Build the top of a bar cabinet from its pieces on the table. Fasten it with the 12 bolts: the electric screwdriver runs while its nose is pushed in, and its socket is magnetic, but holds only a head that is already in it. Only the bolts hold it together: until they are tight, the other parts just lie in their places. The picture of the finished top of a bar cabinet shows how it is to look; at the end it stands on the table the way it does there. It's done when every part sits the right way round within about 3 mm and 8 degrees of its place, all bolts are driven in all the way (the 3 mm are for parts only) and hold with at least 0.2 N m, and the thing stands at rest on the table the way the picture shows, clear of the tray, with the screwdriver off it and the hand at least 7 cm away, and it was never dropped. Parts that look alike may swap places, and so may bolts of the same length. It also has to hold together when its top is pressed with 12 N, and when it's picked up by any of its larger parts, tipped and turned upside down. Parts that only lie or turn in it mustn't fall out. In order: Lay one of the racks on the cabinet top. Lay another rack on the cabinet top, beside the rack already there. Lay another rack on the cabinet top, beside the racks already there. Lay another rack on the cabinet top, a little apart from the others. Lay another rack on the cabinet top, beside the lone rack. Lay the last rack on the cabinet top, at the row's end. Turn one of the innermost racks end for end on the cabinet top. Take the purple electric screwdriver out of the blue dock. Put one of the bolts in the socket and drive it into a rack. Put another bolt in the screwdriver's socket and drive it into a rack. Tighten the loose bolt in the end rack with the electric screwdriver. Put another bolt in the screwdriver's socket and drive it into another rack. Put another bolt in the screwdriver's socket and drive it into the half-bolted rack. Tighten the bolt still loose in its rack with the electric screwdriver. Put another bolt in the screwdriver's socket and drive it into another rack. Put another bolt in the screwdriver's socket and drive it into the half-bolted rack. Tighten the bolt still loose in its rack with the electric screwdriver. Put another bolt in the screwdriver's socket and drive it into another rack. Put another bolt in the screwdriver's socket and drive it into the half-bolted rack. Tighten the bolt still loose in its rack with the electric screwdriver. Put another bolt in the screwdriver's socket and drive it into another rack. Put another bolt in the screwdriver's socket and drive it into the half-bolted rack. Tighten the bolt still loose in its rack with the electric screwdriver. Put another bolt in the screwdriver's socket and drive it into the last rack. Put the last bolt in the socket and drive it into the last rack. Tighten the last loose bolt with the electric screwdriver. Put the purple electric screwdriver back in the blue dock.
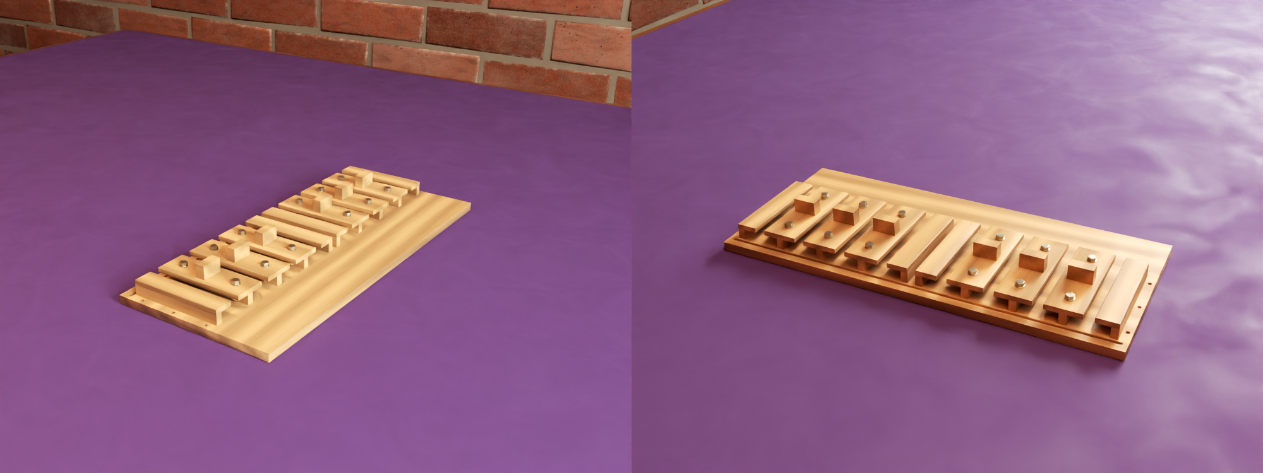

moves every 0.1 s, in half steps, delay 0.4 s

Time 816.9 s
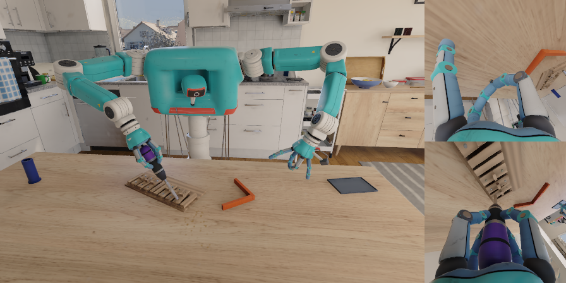C524 R447596425549585481583448479029t500479623i521500622m500522622r478500622e365527475 L572616447453588506480496402000t500504611i583500618m500493611r416500617e618517491

Rt498517491i480510489m492468479r532509480 L458492507467554513500
Rt498517491i480510489m492468479r532509480 L457492506467554513500
Rt498517491i480510490m492468479r532509480 L458492507464554515500
Rt498517491i480510490m492468479r531509481 L458492507463552514500
Rt498517491i480510490m492468479r531509481 L458492508463552514500
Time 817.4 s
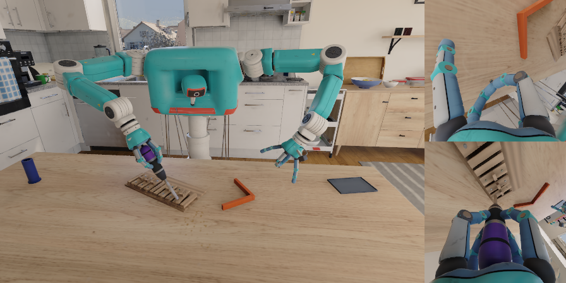C524 R447596425549585481583448479029t500479623i521500622m500522622r478500622e365527475 L560615449446584507437465430000t500504611i583500618m500493611r416500617e618520491

Rt498517491i480510490m492468479r532509480 L458492507463550514500e495512490
Rt498517491i480510490m492468479r532509480 L458492507463550514500
Rt498517491i480510490m492468479r532509480 L458492507461550513500
Rt498517491i480510490m492468479r532509480 L458494508460548515500
Rt498517491i480510489m492468479r532509480 L458492507458548515500
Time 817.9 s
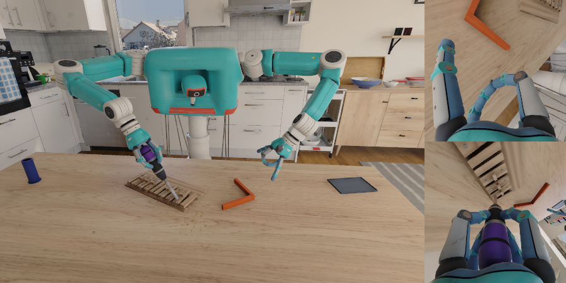C524 R447596425549585481583448479029t500479623i521500622m500522622r478500622e365527475 L548614451440579508421441483000t500504611i583500618m500493611r416500617e617524489

Rt498517491i480510489m492468479r532509480 L458494508458548515500
Rt498517491i480510489m492468479r531509480 L458492507458546515500
Rt498517491i480510490m492468479r531509481 L458492508456546514500
Rt498517491i480510490m492468479r532509480 L458492508456546514500e493522490
Rt498517491i480510490m492468479r532509480 L458492508456544514500
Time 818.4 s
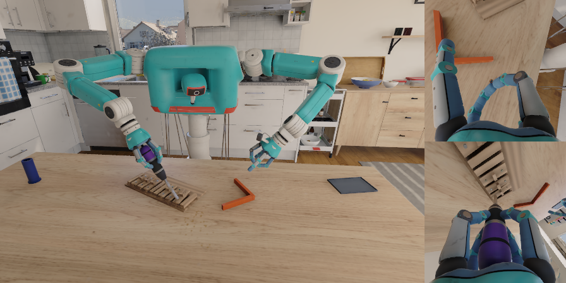C524 R447596425549585481583448479029t500479623i521500622m500522622r478500622e365526475 L537612452433574508435436541000t500504611i583500618m500493611r416500617e616529487

Rt498517491i480510490m492468479r532509480 L458492507456544514500
Rt498517491i480510490m492468479r531509481 L458492507454544516500
Rt498517491i480510489m492468479r531509480 L458494507454542516500
Rt498517491i480510490m492468479r532509480 L460494509454540514500
Rt498517491i480510490m492468479r532509480 L462494508457536512500
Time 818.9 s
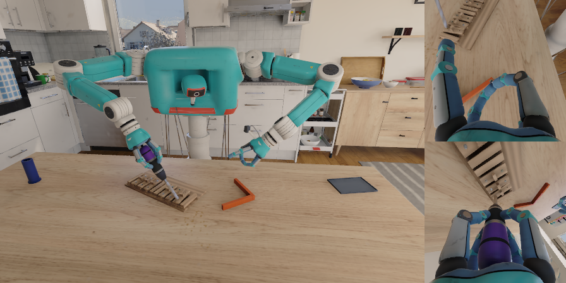C524 R447596425549585481583448479029t500479623i521500622m500522622r478500622e364527475 L525611454427568509469456584000t500504611i583500618m500493611r416500617e614536486

Rt498517491i480510490m492468479r532509480 L472494504467526511500
Rt498517491i480510489m492468479r531509480 L482494503479518508500
Rt498517491i480510489m492468479r531509480 L493494502489508503500
Rt498517491i480510490m492468479r532509480
Rt498517491i480510490m492468479r532509480 L499496502500500500500
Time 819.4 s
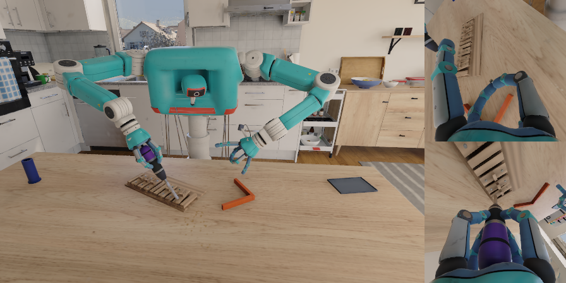C524 R447596425549585481583448479029t500479623i521500622m500522622r478500622e365527475 L514610455423563510507493600000t500504611i583500618m500493611r416500617e612544484

Rt498517491i480510490m492468479r532509480
Rt498517491i480510490m492468479r531509481
Rt498517491i480510490m492468479r531509481
Rt498517491i480510490m492468479r532509480
Rt498517491i480510490m492468479r532509480
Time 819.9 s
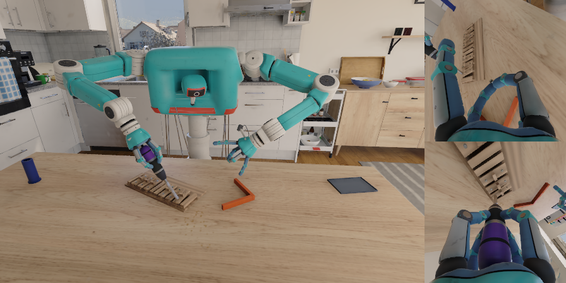C524 R447596425549585481583448479029t500479623i521500622m500522622r478500622e365527475 L513610455422561510513501599000t500504611i583500618m500493611r416500617e611546484

Rt498517491i480510490m492468479r532509480
Rt498517491i480510489m492468479r531509480
Rt498517491i480510490m492468479r531509481
Rt498517491i480510490m492468479r532509480
Rt498517491i480510490m492468479r532509480
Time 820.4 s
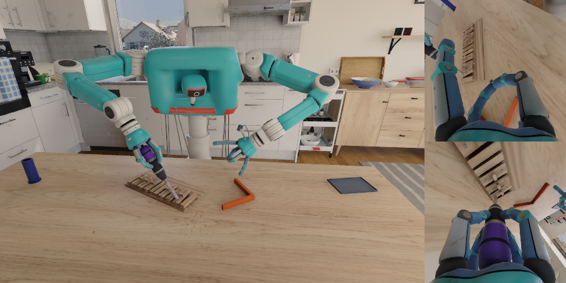C524 R447596425549585481583448479029t500479623i521500622m500522622r478500622e365527475 L513610455422561510513500599000t500504611i583500618m500493611r416500617e611546484

Rt498517491i480510490m492468479r532509480
Rt498517491i480510489m492468479r531509480
R499492502t498517491i480510489m492468479r531509480
R497488503t498517491i480510490m492468479r532509480
R493482504t498517491i480510490m492468479r532509480
R490474505t498517491i480510490m492468479r532509480
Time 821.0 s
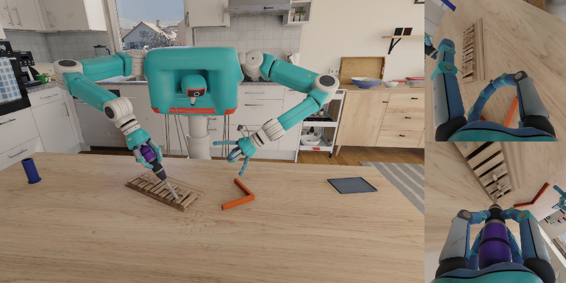C524 R447596425549585481583448479029t500479623i521500622m500522622r478500622e365527475 L513610455422561510513500599000t500504611i583500618m500493611r416500617e611546484

R494468515501500496500t498517491i480510490m492468479r532509480
R504464528502500492500t498517491i480510490m492468479r532509480
R517464547502498486500t498517491i480510490m492468479r532509480e481486513
R531464559503498482500t498517491i480510490m492468479r532509480
R540464568506500481500t498517491i480510490m492468479r532509480
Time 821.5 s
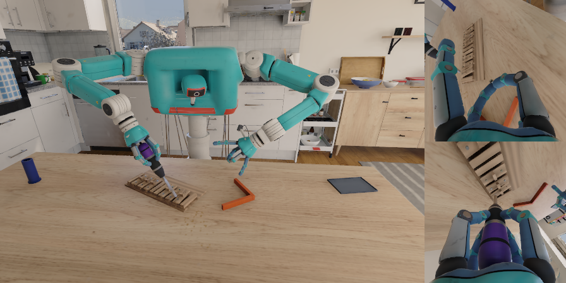C524 R445593426549585481583448479029t500479623i521500622m500522622r478500622e363525476 L513610455422561510513500599000t500504611i583500618m500493611r416500617e611546484

R542462569504500480500t498517491i480510490m492468479r532509480
R542466569504498478500t498517491i480510490m492468479r532509480
R542468569506498479500t498517491i480510490m492468479r532509480
R543470567506498481500t498517491i480510490m492468479r532509480e498504501
R545470561506500481500t498517491i480510490m492468479r532509480 Le499494496
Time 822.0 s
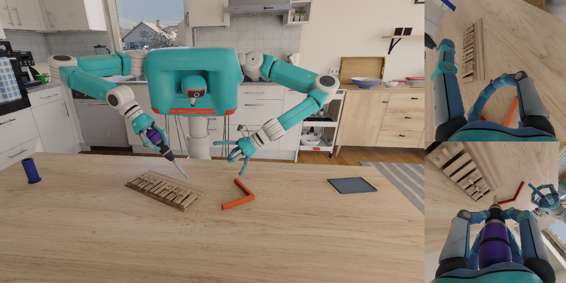C524 R453584440561578484575437478029t500479623i521500622m500522622r478500622e358523479 L513610455422561510513500599000t500504611i583500618m500493611r416500617e611547484

R547476551505500485500t498517491i480510490m492468479r532509480
R549482533503498488500t498517491i480510489m492467478r532509480
R549500519t498517491i480510489m492467478r531509480
R547502503501500496500t498517491i480510489m492467478r531509480
R542506498t498517491i480510490m492468479r531509481
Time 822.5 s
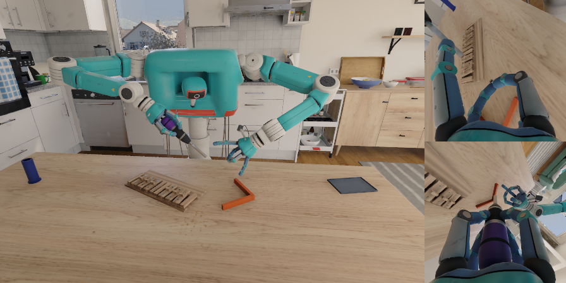C524 R463578456573568488564427475029t500479623i521500622m500522622r478500622e357524480 L513610456422561510513500599000t500504611i583500618m500493611r416500617e611547484

R534508498498500499500t498517491i480510490m492468479r531509481
R526506497t498517491i480510490m492467478r532509480
R516504501t498517491i480510490m492467478r532509480
R510500501t498517491i480510489m492467478r532509480
Rt498517491i480510489m492467478r531509480
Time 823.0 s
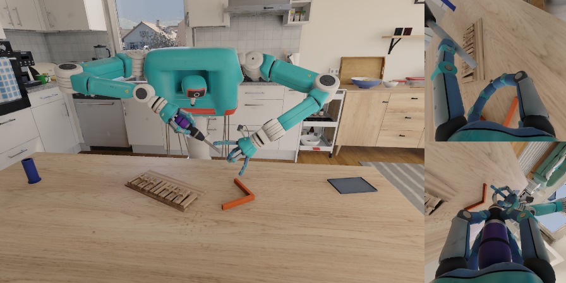C524 R477578459577563490559424474029t500479623i521500622m500522622r478500622e365530475 L513610455422561510513500599000t500504611i583500618m500493611r416500617e611546484

Rt498517491i480510489m492467478r531509480
Rt498517491i480510489m492467478r531509480
Rt498517491i480510489m492467478r531509480
Rt498517491i480510489m492467478r531509480
Rt498517491i480510489m492467478r531509480
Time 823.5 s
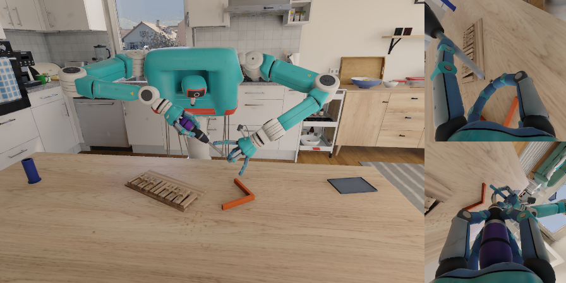C524 R480580459576564489560424474029t500479622i521500622m500522622r478500622e369533473 L513610455422561510513500599000t500504611i584500618m500493611r416500617e611546484

Rt498517491i480510489m492467478r531509480
Rt498517491i480510489m492467478r531509480
Rt498517491i480510489m492467478r531509480
Rt498517491i480510489m492467478r531509480
Rt498517491i480510489m492467478r531509480
Rt498517491i480510489m492467478r531509480
Rt498517491i480510489m492467478r531509480
Rt498517491i480510489m492467478r531509480
Rt498517491i480510489m492467478r531509480
R501496502t498517491i480510489m492467478r531509480
R501498502t498517491i480510489m492467478r531509480
R503500503t498517492i480510490m492467479r531509481
R505502504t498517492i480510490m492467479r531509481
R507502504t498517491i480510489m492467478r531509480 L502496501
R505502504t498517491i480510490m492467478r532509480
R504500501t498518491i480510490m492467478r531509481
R504500501t498518492i480510490m492467479r531509481 L499496502
R503498503498498501500t498518492i480510490m492468479r531509481
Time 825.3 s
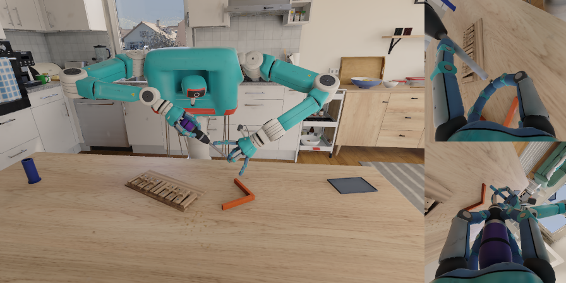C524 R481581459576564489560424474029t500479623i521500622m500522622r478500622e370534473 L513610455422561510513500599000t500504611i584500618m500493611r416500617e611546484

R501498504491494502500t498518491i480510489m492467478r532509480
R501496504487488502500t498518491i480510490m492467478r532509480
R501496502485486502500t498518491i480510490m492468479r532509481
R502496499485488502500t498518491i480510490m492468479r531509481
R502496499485488502500t498518491i480510490m492468479r531509481
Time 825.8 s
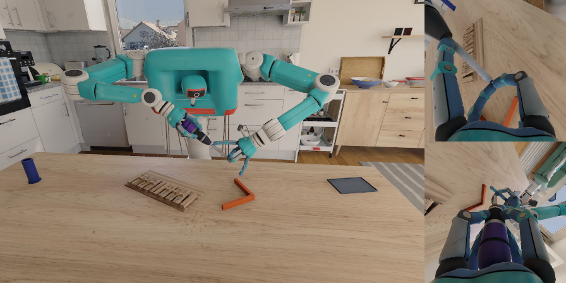C524 R482582459576564489560424476029t500479623i521500622m500522622r478500622e371535472 L513610455422561510513500599000t500504611i584500618m500493611r416500617e611546484

R502496501485486502500t498518491i480510490m492467479r532509480
R500496500485486502500t498518491i480510490m492467478r532509479
R499498502485488502500t498518491i480510490m492467479r532509480
R499498502485488500500t498518491i480510490m492468479r532509480
R499498504496496499500t498518491i480510490m492468479r532509480
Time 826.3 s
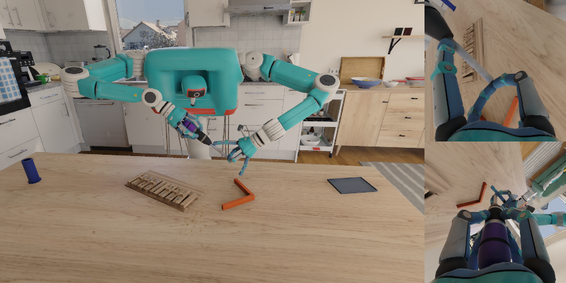C524 R483582459576564489564423494029t500479623i521500622m500522622r478500622e372533471 L513610455422561510513500599000t500504611i584500618m500493611r416500617e611546484

R499496502513512498500t498518491i480510490m492468479r532509480
R501494502530526496500t498518491i480510490m492467479r532509480
R501494502539534495500t498518491i480510490m492467479r532509480
R502494501543538494500t498518491i480510490m492467479r532509480
R501496502545540495500t498518491i480510490m492468479r532509481
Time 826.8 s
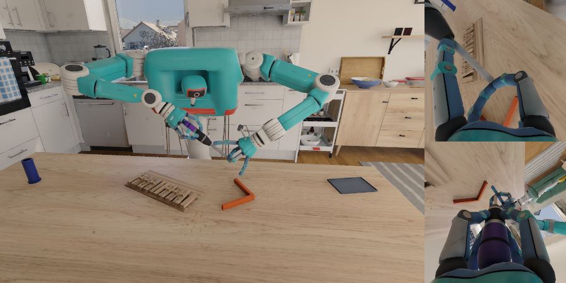C524 R483583459577564490564424505029t500479623i521500622m500522622r478500622e372531471 L513610455422561510513500599000t500504611i584500618m500493611r416500617e611546484

R502496501545538495500t498518491i480510490m492468479r532509481
R504494501544538492500t498518491i480510490m492468479r532509481
R504494501526522495500t498518491i480510490m492467479r532509480
R503494503495494503500t498518491i480510490m492467479r532509480
R504494501469474507500t498518491i480510490m492467479r532509481
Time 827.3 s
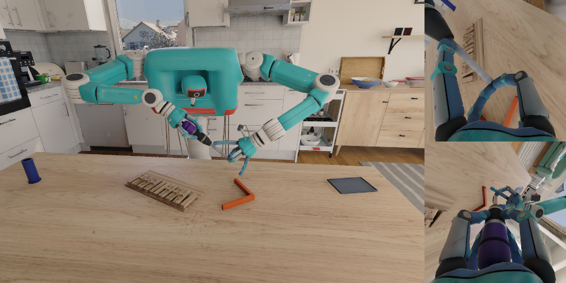C524 R483583459576564489554428456029t500479623i521500622m500522622r478500622e371539473 L513610455422561510513500599000t500504611i584500618m500493611r416500617e611546484

R506494502458462508500t498518491i480510490m492468479r532509481
R503494503453458509500t498518491i480510490m492468479r532509480
R504494501452456509500t498518491i480510490m492468479r532509480
R504494501452456509500t498518491i480510490m492467479r532509480e513456485
R504494501453456509500t498518491i480510490m492468479r532509480
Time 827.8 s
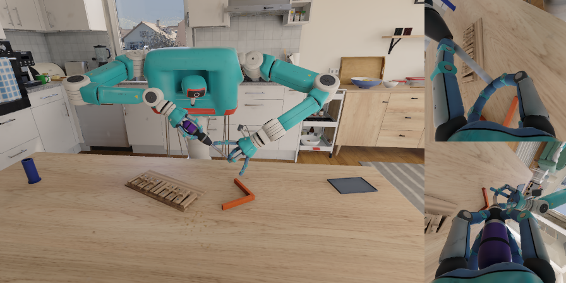C524 R483582459575565489555430454029t500479623i521500622m500522622r478500622e372541473 L513610455422561510513500599000t500504611i584500618m500493611r416500617e611546484

R503494503467470507500t498518491i480510490m492468479r532509480
R502492501489490503500t498518491i480510490m492468479r532509480
R499494502511510499500t498518491i480510490m492468479r532509480
R499494502524524497500t498518491i480510490m492468479r532509480
R497494503531528494500t498518491i480510490m492467479r532509480
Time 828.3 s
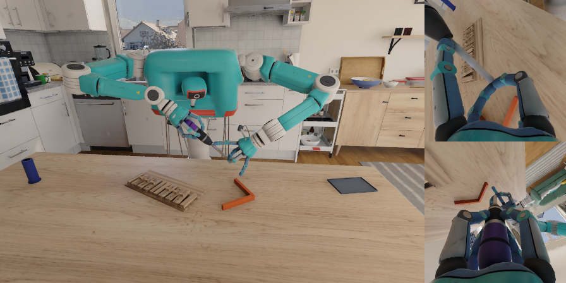C524 R484582459573567490568427509029t500479623i521500622m500522622r478500622e374530469 L513610455422561510513500599000t500504611i584500617m500493611r416500617e611546484

R491492503529526492500t498518491i480510490m492467479r532509480
R485492502522522490500t498518491i480510490m492467479r532509480
R480492503515516490500t498518491i480510490m492468479r532509480
R483488501509508492500t498518491i480510490m492468479r532509480
R490486499t498518491i480510490m492468479r532509480
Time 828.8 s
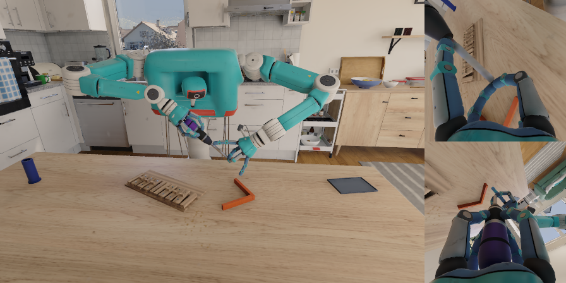C524 R484581459573567490566426488029t500479623i521500622m500522622r478500622e374531470 L513610455422561510513500599000t500504611i585500617m500493611r416500617e611546484

R496488499t498518491i480510490m492467479r532509480 L501498502
Rt498518490i480510490m492467478r532509480
R498494499t498518490i480510490m492467478r532509480 L499498502
Rt498518490i480510490m492468479r532509480
Rt498518491i480510490m491468480r532509480
